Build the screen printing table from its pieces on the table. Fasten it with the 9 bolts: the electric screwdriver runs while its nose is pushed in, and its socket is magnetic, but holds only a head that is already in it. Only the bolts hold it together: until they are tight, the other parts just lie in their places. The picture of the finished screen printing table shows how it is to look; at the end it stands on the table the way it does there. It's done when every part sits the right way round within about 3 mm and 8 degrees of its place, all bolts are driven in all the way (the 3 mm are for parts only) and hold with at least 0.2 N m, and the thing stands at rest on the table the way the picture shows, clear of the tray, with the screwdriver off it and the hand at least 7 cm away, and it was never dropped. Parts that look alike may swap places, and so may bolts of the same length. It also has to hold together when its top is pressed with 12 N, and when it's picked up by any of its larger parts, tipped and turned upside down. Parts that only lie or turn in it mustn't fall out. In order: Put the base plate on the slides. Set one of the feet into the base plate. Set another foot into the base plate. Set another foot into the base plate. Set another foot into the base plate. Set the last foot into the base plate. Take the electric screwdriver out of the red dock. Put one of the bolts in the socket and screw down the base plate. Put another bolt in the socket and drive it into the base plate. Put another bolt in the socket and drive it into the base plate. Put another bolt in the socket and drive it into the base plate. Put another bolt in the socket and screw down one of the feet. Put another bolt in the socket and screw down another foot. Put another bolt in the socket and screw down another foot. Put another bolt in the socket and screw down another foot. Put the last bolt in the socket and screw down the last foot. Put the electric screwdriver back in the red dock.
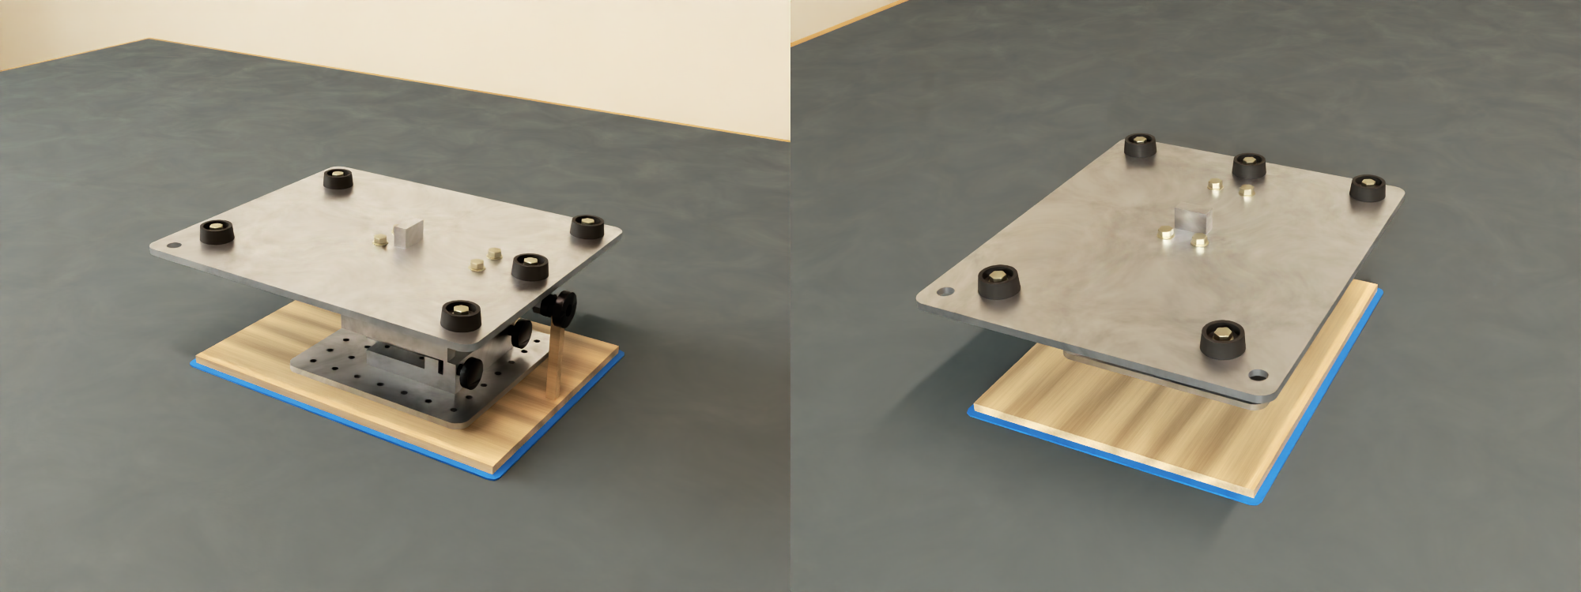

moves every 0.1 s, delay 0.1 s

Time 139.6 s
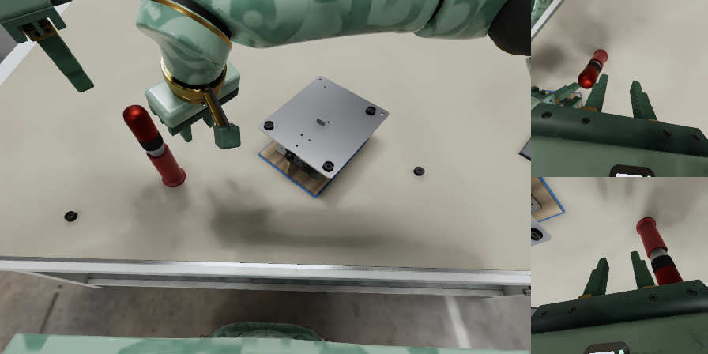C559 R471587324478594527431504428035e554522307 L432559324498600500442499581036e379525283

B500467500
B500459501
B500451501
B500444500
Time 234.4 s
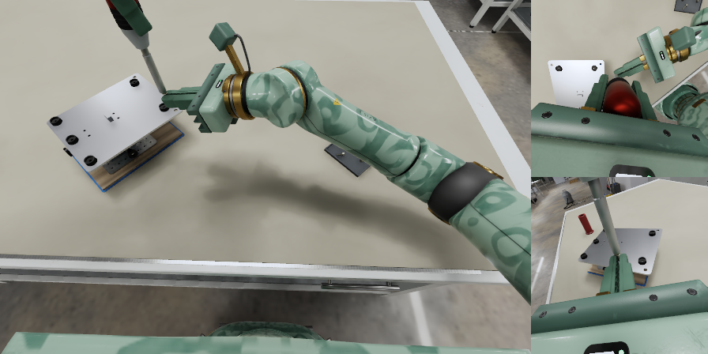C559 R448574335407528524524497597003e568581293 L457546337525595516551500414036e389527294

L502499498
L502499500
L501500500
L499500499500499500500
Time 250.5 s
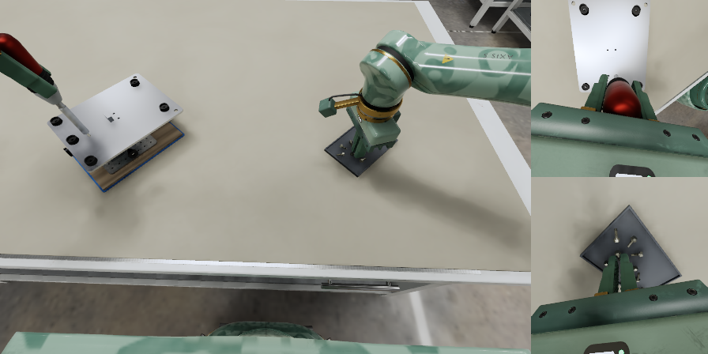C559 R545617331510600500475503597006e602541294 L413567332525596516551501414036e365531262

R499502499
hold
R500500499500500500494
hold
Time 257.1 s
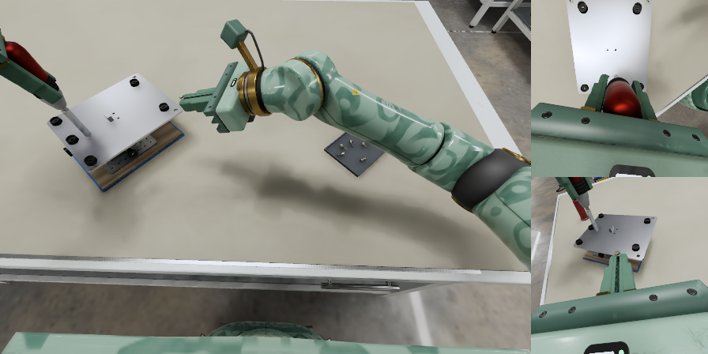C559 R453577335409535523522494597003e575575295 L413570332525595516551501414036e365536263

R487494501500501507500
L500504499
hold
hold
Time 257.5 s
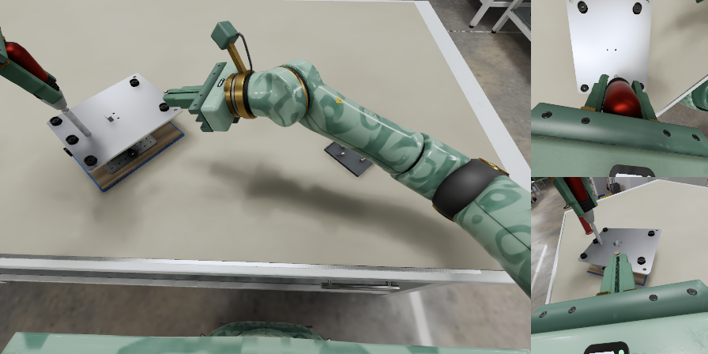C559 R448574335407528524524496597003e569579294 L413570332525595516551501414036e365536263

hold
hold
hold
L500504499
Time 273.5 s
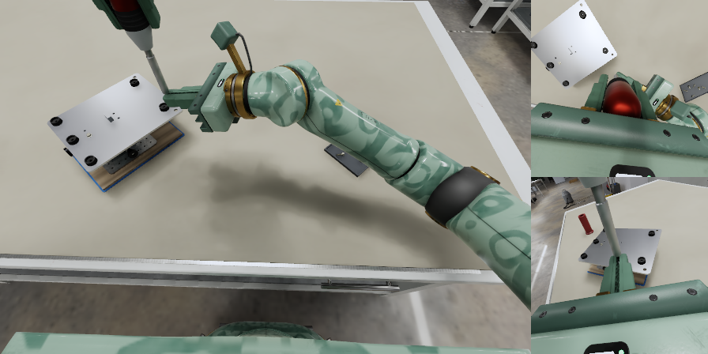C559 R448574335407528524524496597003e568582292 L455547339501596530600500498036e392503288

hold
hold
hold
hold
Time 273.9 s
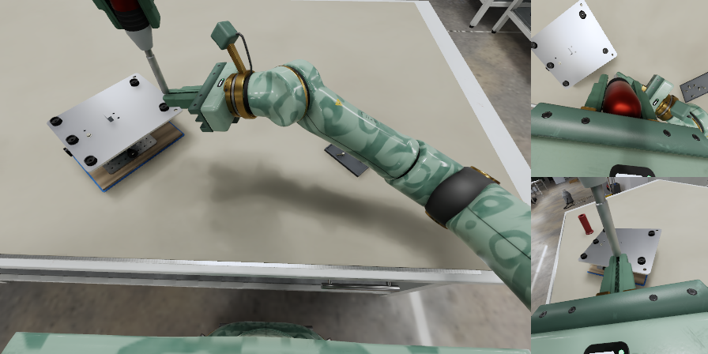C559 R448574335407528524524496597003e568582292 L455547339501596529600500498036e392503288

hold
hold
hold
L500498499
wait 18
R501500499500500500514
R501500499500500500513
hold
hold
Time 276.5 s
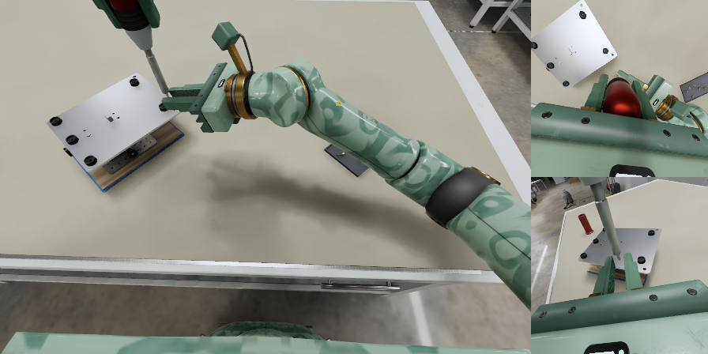C559 R449574335407528524524496597016e568582292 L455547339501596530600500498036e392503288

L500498499
L501497498
R503498498 L501495498500501500500
R511496496 L499489499500502500500
R521497495499500498495 L492489501500506500500
R533503494496500492500 L478500504499517501500
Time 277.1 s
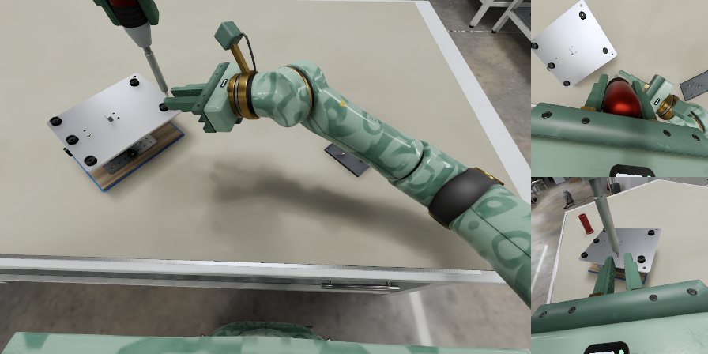C559 R451574335407528524524496597016e570582291 L455545339501596529600500496036e392502287

R543510496493501486500 L466513507498527501500
R549518500491501480500 L460520510498532500500
R552523502489502477500 L459522511499533500500
R552524502488502475500 L459523512500534500500
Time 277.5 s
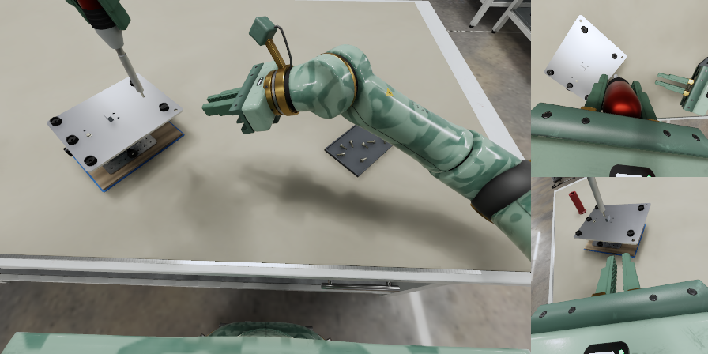C559 R468579334414547522525500597011e584575292 L443549342510596525592500461036e382513284

R551523502489502475500 L460522511501533500500
R552522503489503475500 L463519510502530499500
R554521502489503475500 L470515507502524499500
R554520502489503474500 L481511504501515500500
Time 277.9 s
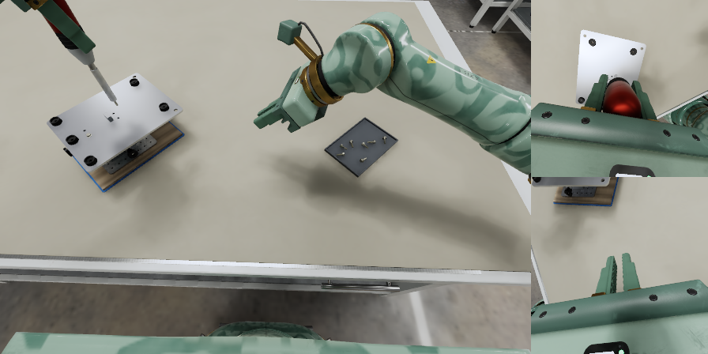C559 R490591335438577515530506595011e594562294 L426559346522596518563500423036e375526279

R555520502490504474500 L490507501501508500500
R557520502490504474500
R557520502491504474500
R554518502492504475500 L501498499
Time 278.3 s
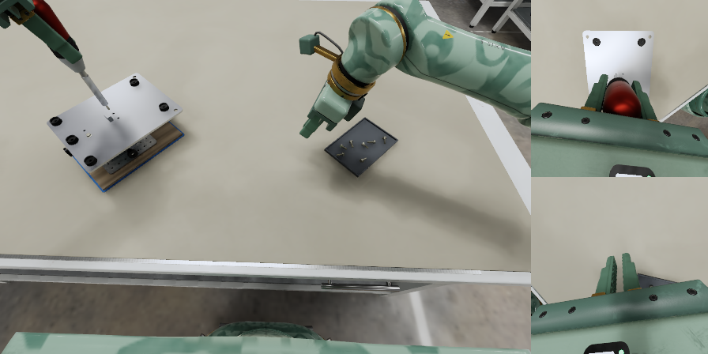C559 R515603337471596505538507592011e597550296 L420563347525596515551501414036e373529277

R547515501493504478500
R535511500494503483500
R523508500497502488500
hold
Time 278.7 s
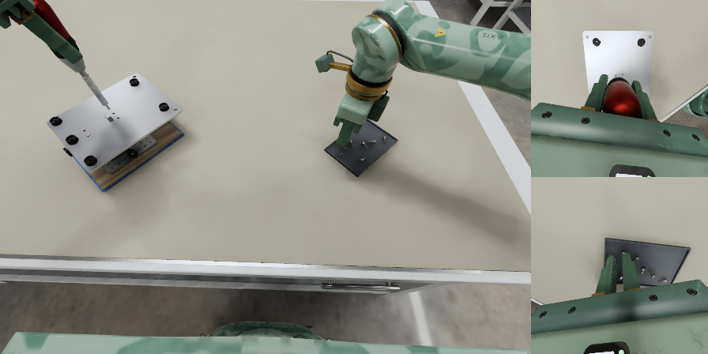C559 R536611337501600495545504589011e597543297 L420563347525596516551501414036e373529277

R503500499499500498500
hold
hold
hold
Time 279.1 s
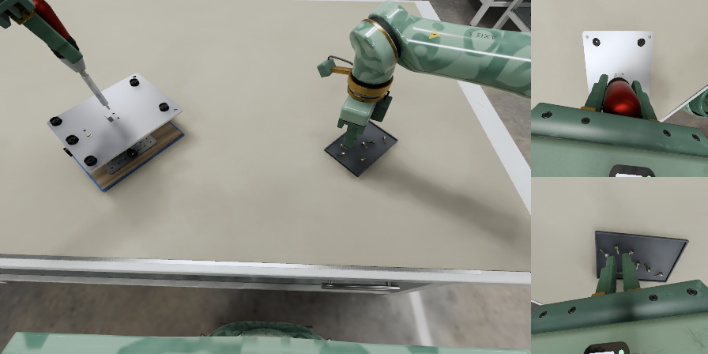C559 R539612337506600493545503589011e596543298 L420563347525596516551501414036e373529277

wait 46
R500500499501499500497 L500500500
R500501499501497500505 L500503500
R501502499500495500500 L501506499
R501503499500492500500 L501506499
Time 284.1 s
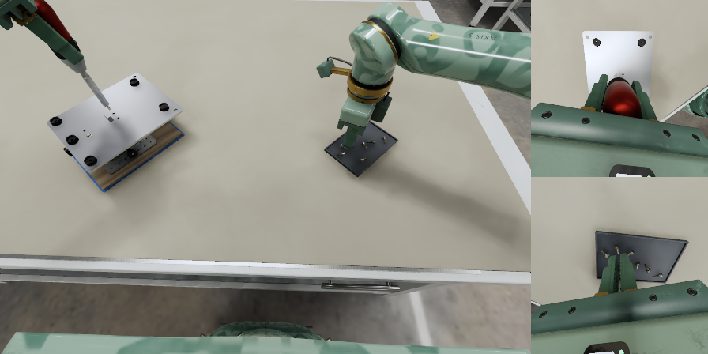C559 R539612337507600494544502590005e596543298 L420564347525596515551501414036e373529277

R501503499500489500500 L501504499
R501504499500489500500 L500503499
R501506499500491500500 L500502499
R501507499500494500500
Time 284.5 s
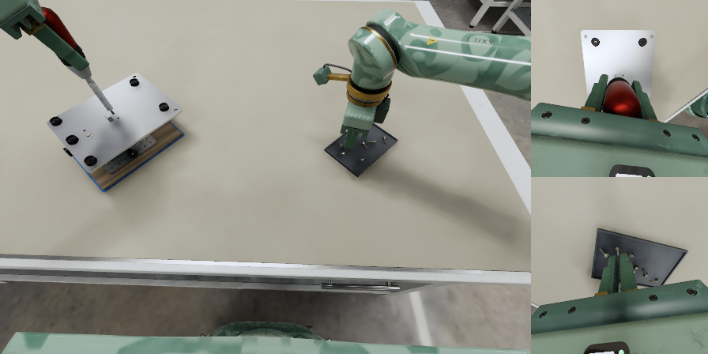C559 R539614336508600495530502595006e596543297 L420567347525596516551501414036e373531277

R501506499500497500500
R500504499
R500502499
R499500500
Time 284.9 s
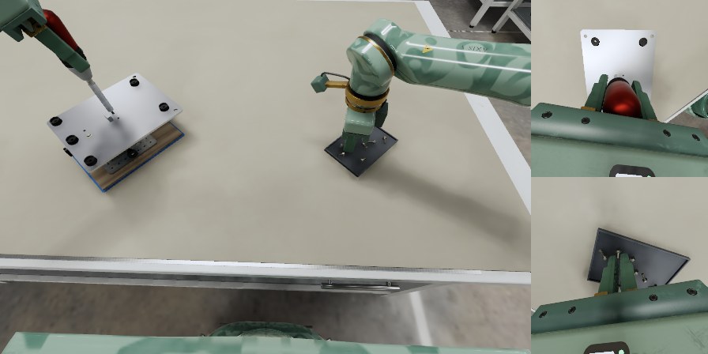C559 R540617336508600495525503597006e596544297 L420567347525596516551501414036e373531277

R497499500
R495499501
R494500501
R495501501
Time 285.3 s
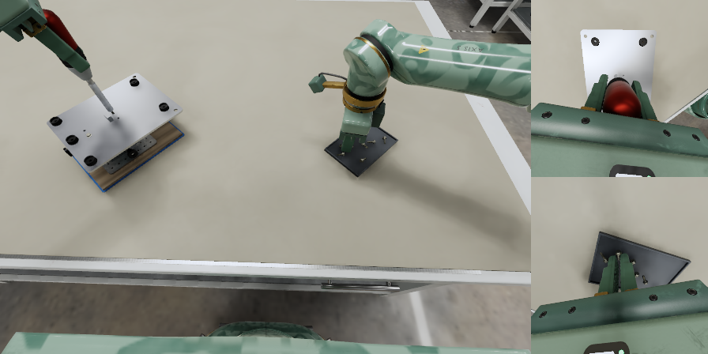C559 R538617336508600495525503597006e595544298 L420567347525596516551501414036e373531277

R496501501
R498501500
R499501499
R500501499
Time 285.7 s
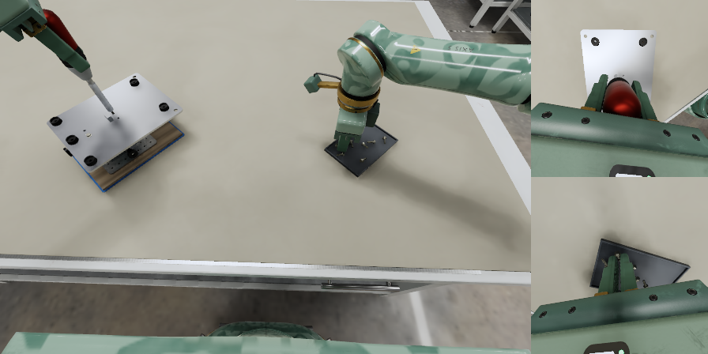C559 R537618337508600495525503597006e594545299 L420567347525596516551501414036e373531277

R500500500500500500494
hold
hold
hold
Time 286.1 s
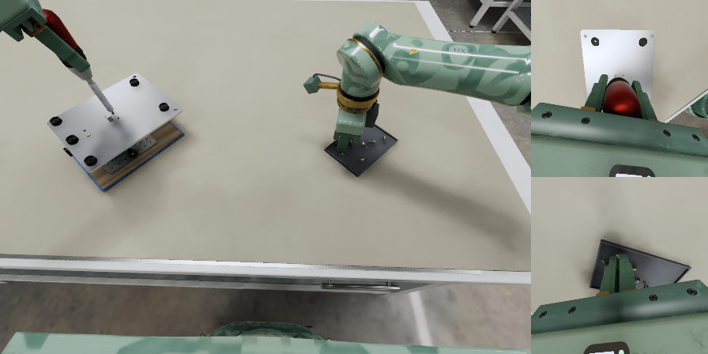C559 R537618337508600495525503597003e593545299 L420567347525596516551501414036e373531277

hold
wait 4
Re499486502 Le502515504
hold
hold
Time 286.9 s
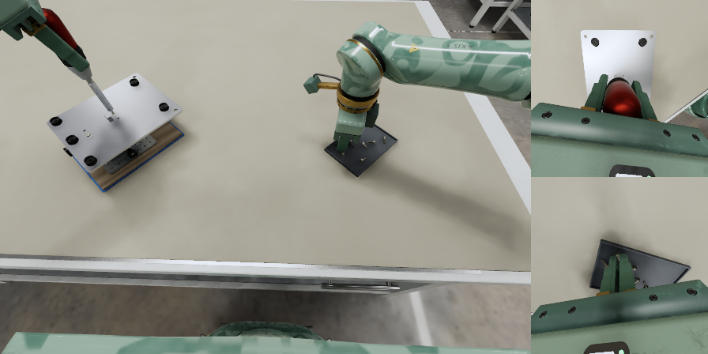C559 R537618337508600495525502597003e593542299 L420567347525596516551501414036e373533278

hold
hold
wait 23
R500496499 L500499499
R499490499 L500502499
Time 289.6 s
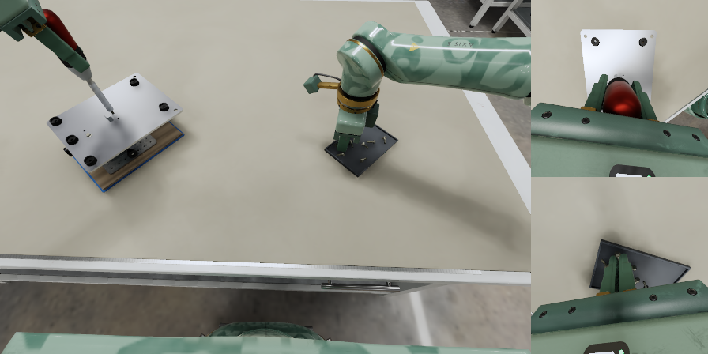C559 R537618337508600495525503597003e593541299 L420567347525596516551501414036e373534278

R494485499501500502500 L500504499
R485483499502500506500 L500505499
R475484499503500511500 L500506499
R467486500504500515500 L500506500
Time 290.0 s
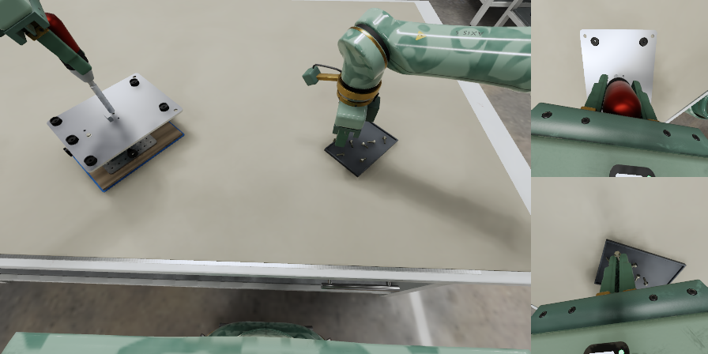C559 R533613337504600497525502597003e593539300 L420569347525595516551501414036e373535278

R462488500505500517500 L500505500
R460487500505500517500
R459486499505500518500
R459486499506499519500
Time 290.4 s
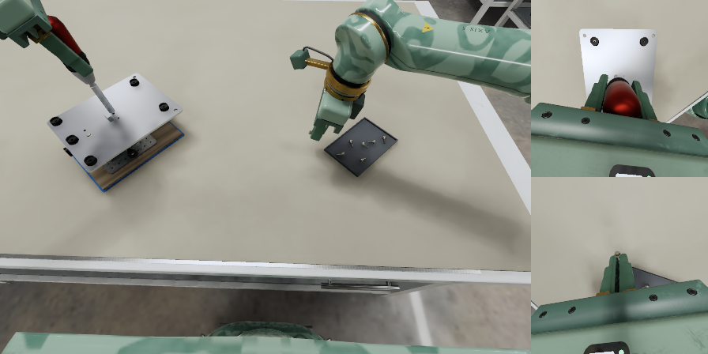C559 R516606337481598503524502597003e593543299 L420569347525596516551501414036e373536278

R460486499506500518500 L500505499
R460486500505500518500
R460485500505500518500
R460485499506500518500
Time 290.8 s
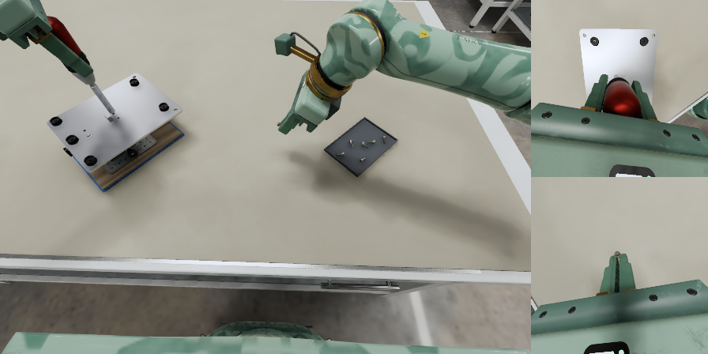C559 R498599337456589510523500597003e592550299 L420569347525595516551501414036e373536278

R460485499506500519500
R460484499505500519500
R460484499506500518500 L500505500
R461484499506500518500
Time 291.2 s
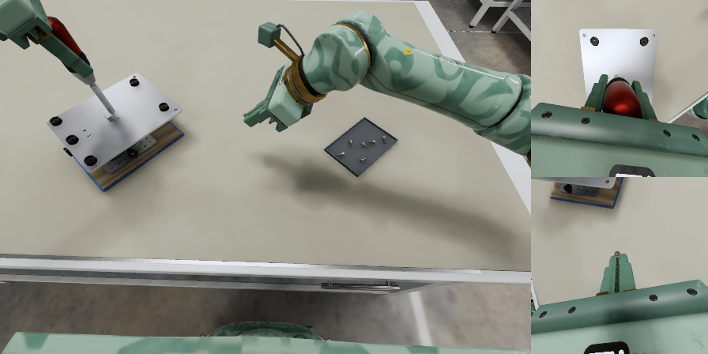C559 R480591337434573516523499597003e588559298 L420570347525595516551501414036e373536278

R461484499506500518500
R461484499506500518500
R462484499506500518500
R463484498505500518500
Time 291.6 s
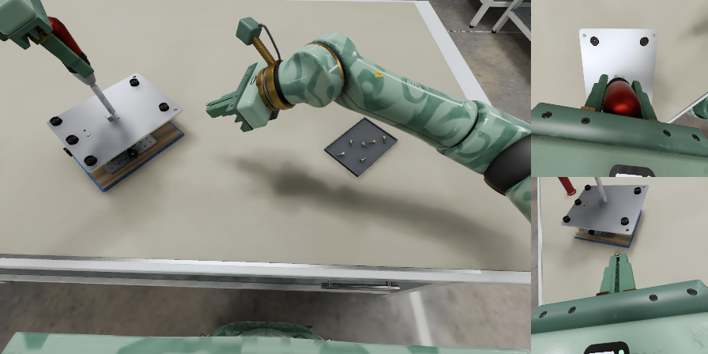C559 R463582336417552521523497597003e580568297 L420570347525596516551501414036e373536278

R468486498505500516500
R476489499504500512500 L500505499
R485493499502500507500
R493497499501500503500
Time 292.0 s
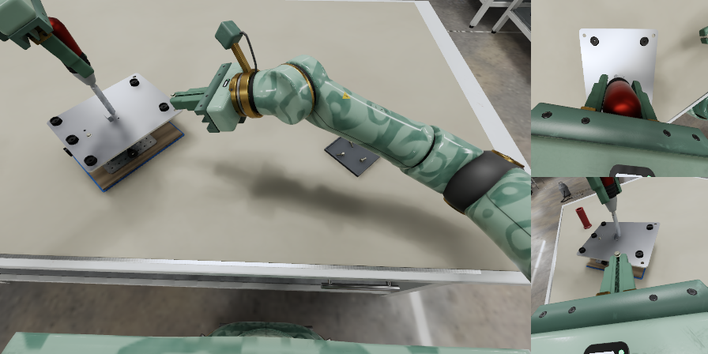C559 R450575335408531524524496597003e571577295 L420570347525595516551501414036e373536278

L500505500
hold
hold
hold
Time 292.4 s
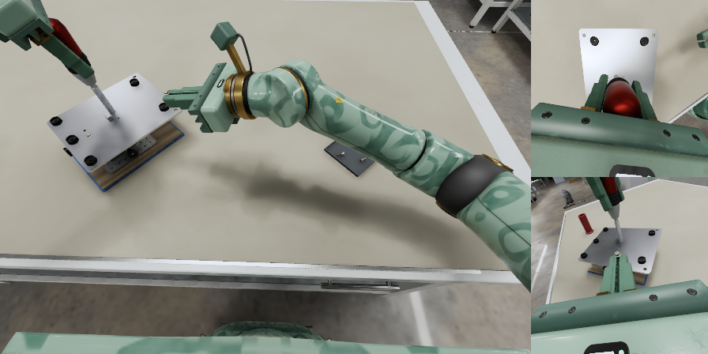C559 R448574335407528524524496597003e570578295 L420570347525595516551501414036e373536278

hold
hold
hold
hold
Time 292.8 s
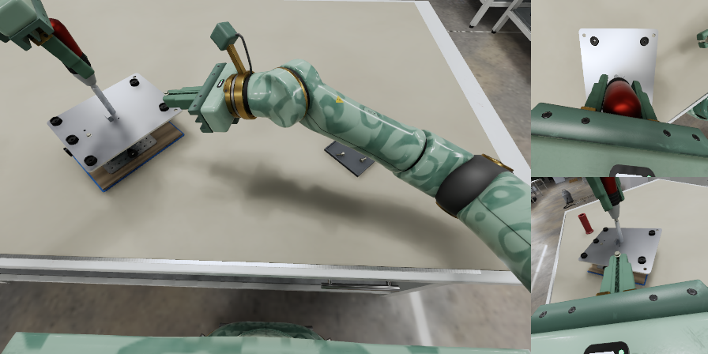C559 R448574335407528524524496597003e570578295 L420570347525595516551501414036e373536278

hold
hold
hold
hold
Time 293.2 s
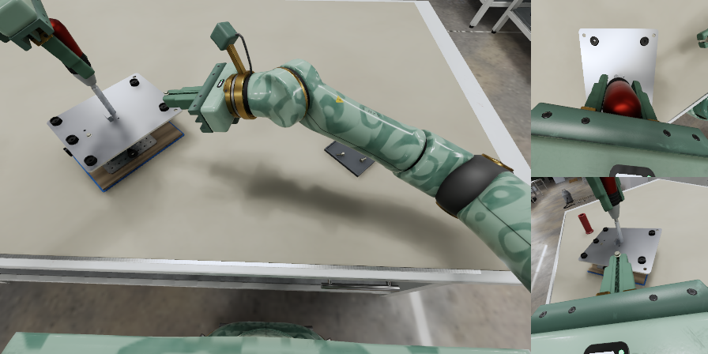C559 R448574335407528524524496597003e570578295 L420570347525595516551501414036e373536278

hold
L500504499
L500503499
L500502499
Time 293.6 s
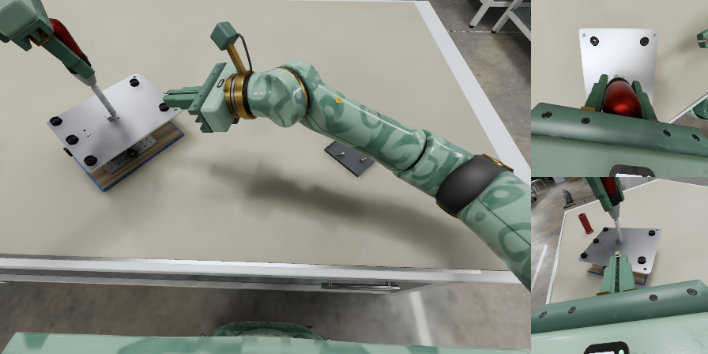C559 R448574335407528524524496597003e570578295 L420570347525595516551501414036e373536278

L500499500
L500497500
L500496499
hold
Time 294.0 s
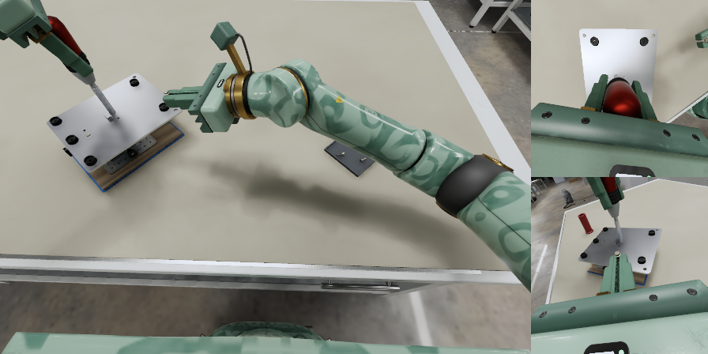C559 R448574335407528524524496597003e570578294 L420569347525596516551501414036e373536278

hold
hold
hold
Re492514491 Le503510503
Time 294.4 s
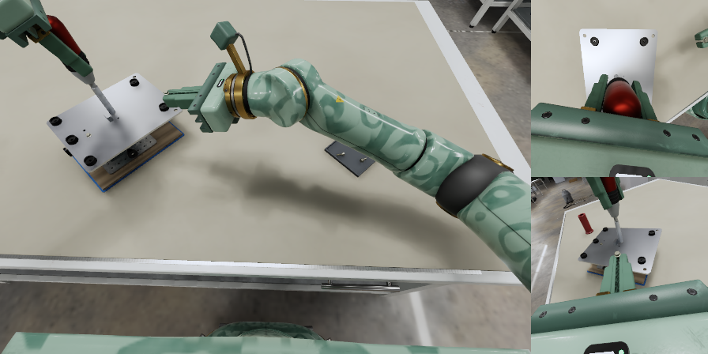C559 R448574335407528524524496597003e570578294 L420569347525596516551501414036e373535277

hold
hold
hold
hold
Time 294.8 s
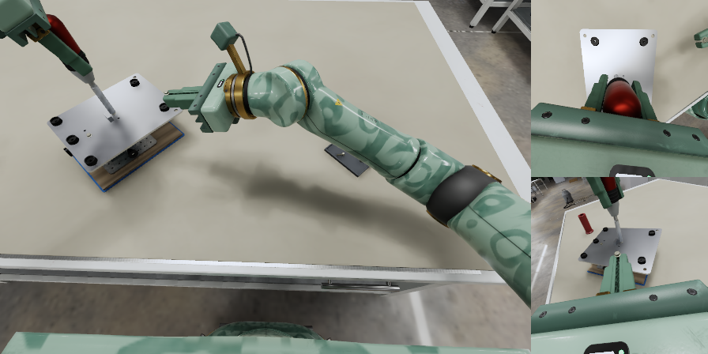C559 R448574335407528524524496597003e568582292 L420569347525596516551501414036e374538278

hold
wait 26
L500496499
L500492499
L502486498
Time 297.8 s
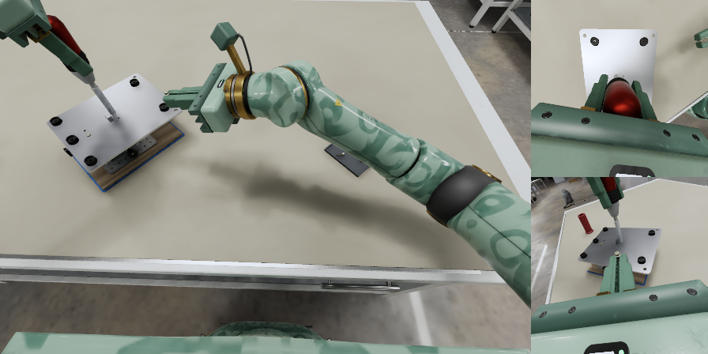C559 R448574335407528524524496597003e568582292 L420569347525596516551501414036e374538278

L507479497500501500500
L515474495
L527473492
L536472490
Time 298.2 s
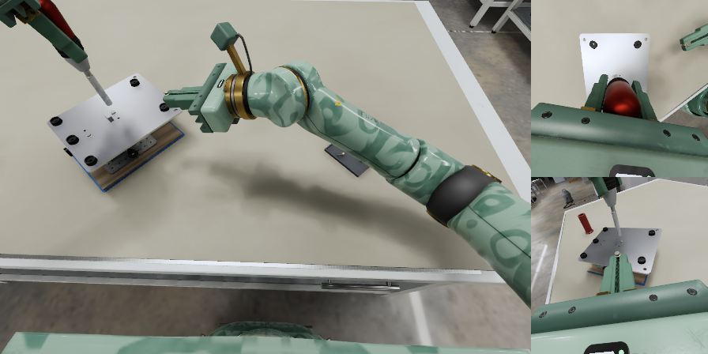C559 R448574335407528524524496597003e568582292 L423561346525596515550500414036e375534280

L539471489
L539470488
L540471487
L540473487
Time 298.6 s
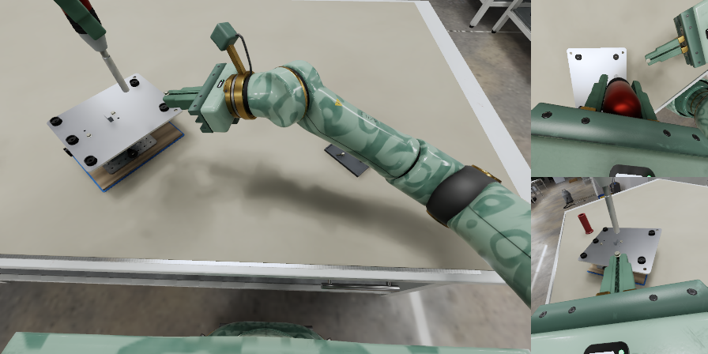C559 R448574335407528524524496597003e568582292 L440549342525596515551501414036e381526286

L538476488
L531482491
L519493494
L509500496
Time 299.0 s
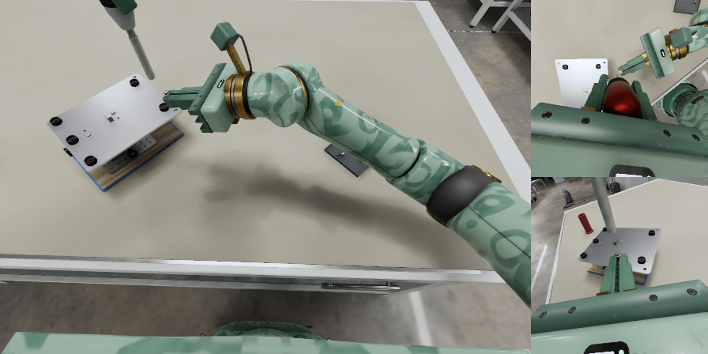C559 R448574335407528524524496597003e568582292 L456540338525596515551501414036e389518292

hold
hold
hold
hold
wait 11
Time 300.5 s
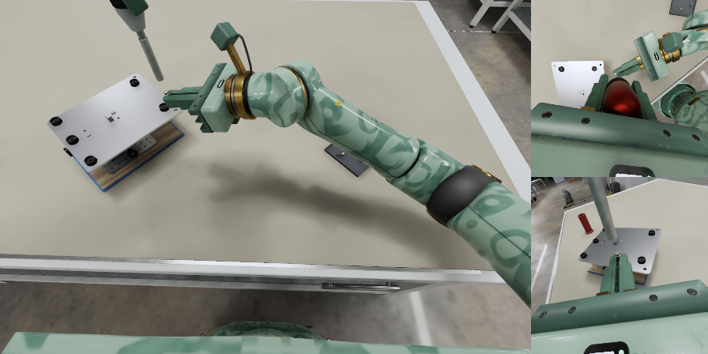C559 R448574335407528524524496597003e568582292 L458540337525596515550500414036e390518292

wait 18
L500502499
L500509499
L500513499
L500510499
L499506499
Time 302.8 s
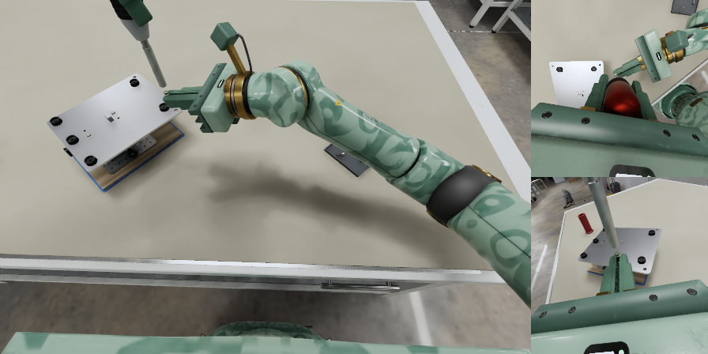C559 R448574335407528524524496597003e568582292 L458544337525596515551500414036e389520292

L499503499
L499501499
L500500498
L501499498
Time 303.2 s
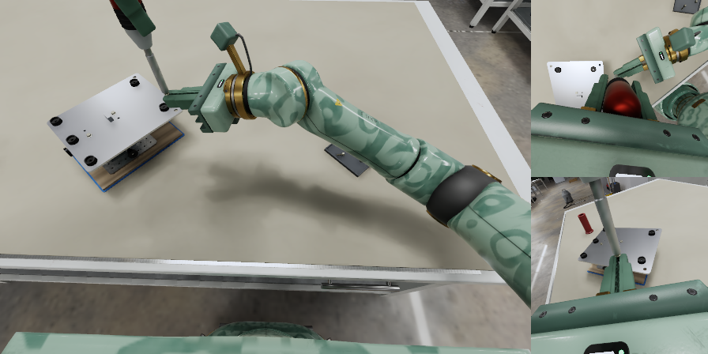C559 R448574335407528524524496597003e568582292 L458546337525595515550500414036e388522292

L502499499
L501499500500501500500
hold
L499499499500496499500
